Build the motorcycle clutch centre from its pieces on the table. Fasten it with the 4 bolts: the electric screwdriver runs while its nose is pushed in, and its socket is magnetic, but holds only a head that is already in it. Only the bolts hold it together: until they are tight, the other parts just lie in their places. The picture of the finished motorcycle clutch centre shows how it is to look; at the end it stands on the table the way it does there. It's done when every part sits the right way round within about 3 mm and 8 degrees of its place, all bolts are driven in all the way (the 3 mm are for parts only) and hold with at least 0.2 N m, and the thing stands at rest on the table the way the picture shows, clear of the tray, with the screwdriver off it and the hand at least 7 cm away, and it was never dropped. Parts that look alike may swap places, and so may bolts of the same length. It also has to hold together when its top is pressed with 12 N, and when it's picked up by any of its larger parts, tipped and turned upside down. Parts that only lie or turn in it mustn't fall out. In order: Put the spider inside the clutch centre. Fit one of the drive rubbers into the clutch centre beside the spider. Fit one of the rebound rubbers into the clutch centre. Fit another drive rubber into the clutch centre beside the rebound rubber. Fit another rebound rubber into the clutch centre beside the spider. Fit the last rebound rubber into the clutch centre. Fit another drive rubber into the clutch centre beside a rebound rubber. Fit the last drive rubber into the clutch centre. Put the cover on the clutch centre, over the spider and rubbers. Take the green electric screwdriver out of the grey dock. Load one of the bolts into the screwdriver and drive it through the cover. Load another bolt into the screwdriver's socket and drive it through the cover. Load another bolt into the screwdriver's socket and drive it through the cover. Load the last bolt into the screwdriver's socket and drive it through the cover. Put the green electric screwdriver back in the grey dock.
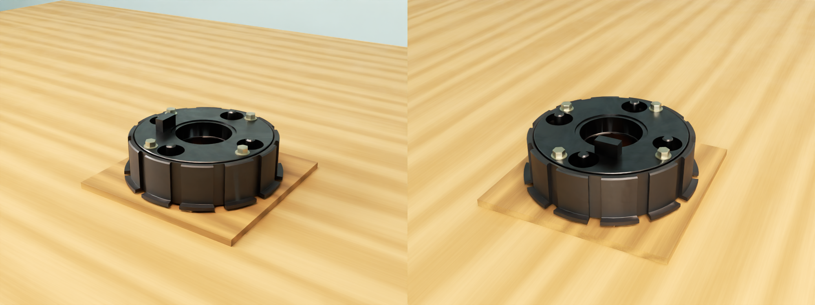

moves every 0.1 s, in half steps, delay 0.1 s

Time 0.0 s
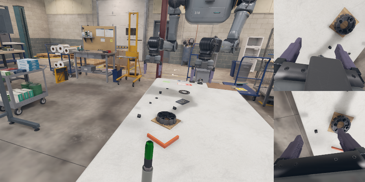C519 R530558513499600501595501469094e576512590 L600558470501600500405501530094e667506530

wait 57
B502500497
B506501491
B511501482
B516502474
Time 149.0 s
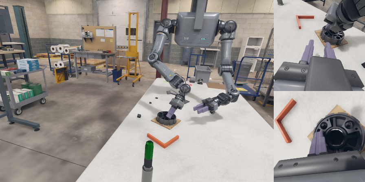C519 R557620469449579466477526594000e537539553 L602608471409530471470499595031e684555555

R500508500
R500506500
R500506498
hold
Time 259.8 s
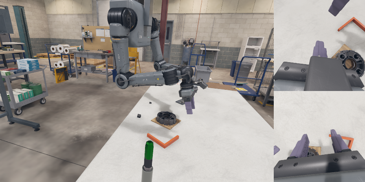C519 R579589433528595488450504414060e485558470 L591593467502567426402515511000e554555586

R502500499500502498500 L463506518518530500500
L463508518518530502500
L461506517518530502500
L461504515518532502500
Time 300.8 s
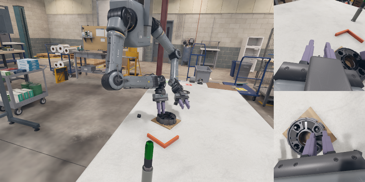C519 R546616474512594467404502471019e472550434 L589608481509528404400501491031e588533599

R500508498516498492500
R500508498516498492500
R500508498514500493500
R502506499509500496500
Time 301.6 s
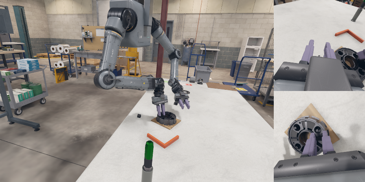C519 R547619473519596481405513471019e462550435 L589608480509528404400501491031e588533599

R497502497496500501500
R499502498491500504500
R500504500484502508500
R502504500481502510500
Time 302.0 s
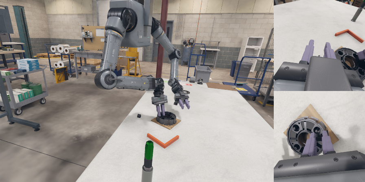C519 R546619473517596477405510470019e468550433 L589608481509528404400501491031e588533599

R503504503484500508500
R501504502488500505500
R500504500
R498504501
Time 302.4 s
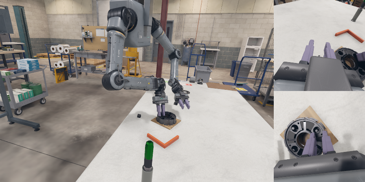C519 R547620473512594467405502470019e474550433 L589608481509528404400501491031e588533599

hold
hold
R500500500
hold
hold
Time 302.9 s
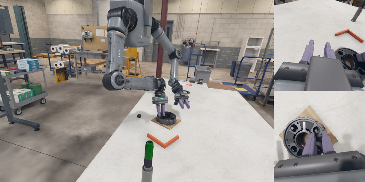C519 R546620473512593467405502470019e474550433 L589608481509528404400501491031e588533599

hold
R500500500500500500515
R500500500500500500507
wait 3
R501500502504500501500
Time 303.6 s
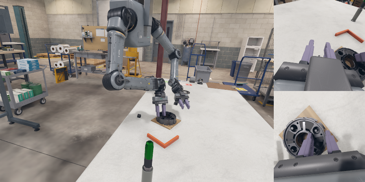C519 R546620473512593467405502470031e474550433 L589608480509528404400501491031e588533599

R501498504510500502500
R499496506517500506500
R499494506525502508500
R501494506529502509500
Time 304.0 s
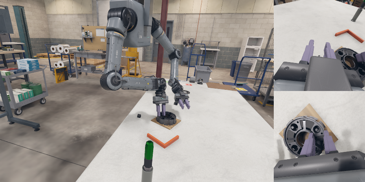C519 R546620474509597476404501471026e464554444 L589608480509528404400501491031e588533599

R501494504529502509500
R500494502525502508500
R498496500519502505474
R498498500510500502500
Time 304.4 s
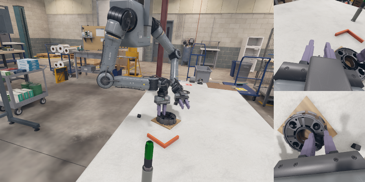C519 R546619475503600495404501472026e457556465 L589608481509528404400501491031e588533599

R498500500
R500502498500500500500
R502504499
R500506500
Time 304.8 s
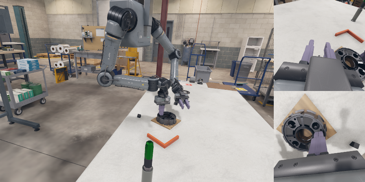C519 R546619475502600500404502472000e457557471 L589608480509528404400501491031e588533599

R500506500
R500506498
R500508498
R500510500
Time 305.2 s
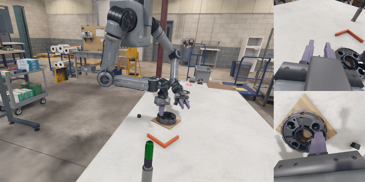C519 R546620475502600500404502472000e457557470 L589608480509528404400501491031e588533599

R500512500
R500512500
R500510500
R500508500
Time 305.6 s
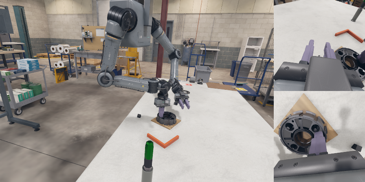C519 R546623475502600500404502472000e457557469 L589608480509528404400501491031e588533599

R500506500
R500506500
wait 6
R500502500
R500496500
R500488500
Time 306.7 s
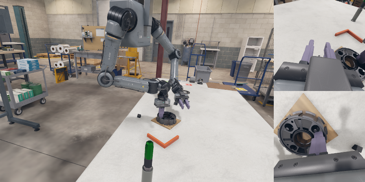C519 R546623475502600499404501472000e457557469 L589608480509528404400501491031e588533599

R502476500500500500540
R502464500500500500540
R502460500500500500540
R498458500500502500540
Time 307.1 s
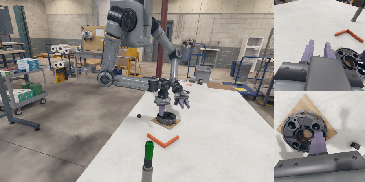C519 R546618475502600500404502472000e457557471 L589608480509528404400501491031e588533599

R498458500500500500540
R499464498500500502540
R500472498500500502540
R502482500500500500527
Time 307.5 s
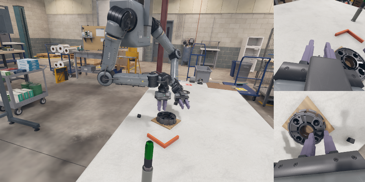C519 R546609474501600500404501473041e456556476 L589608481509528404400501491031e588533599

R500490500
hold
hold
hold
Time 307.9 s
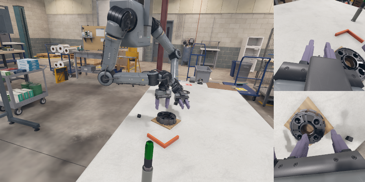C519 R546607474502600500404501473060e456556476 L589608481509528404400501491031e588533599

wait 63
R495500497500502500500
R488500489500504500496
R479500475500510502500
R473500459499516504500
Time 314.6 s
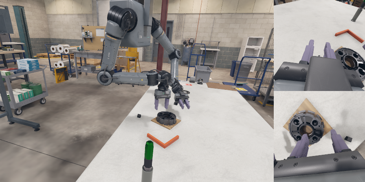C519 R543607472501600499403501476060e454556477 L589608481509528404400501491031e588533599

R466500443499520504506
R456500428497526505500
R450500418496530507500
R449500414496530507500e485492511
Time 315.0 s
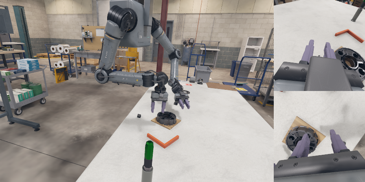C519 R536607459497600498400497492056e451555480 L589608481509528404400501491031e588533599

R450500416497530505500
R448500416494530507500
R449500414494532507500
R449498412495532505500
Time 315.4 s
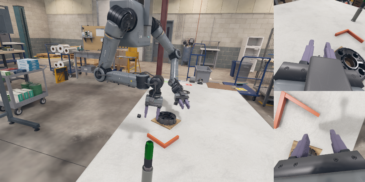C519 R524607440492600497401493515056e449553483 L589608481509528404400501491031e588533599

R449496412494530507500
R447498413492530506500
R445498411492530506500
R447498411492530506500
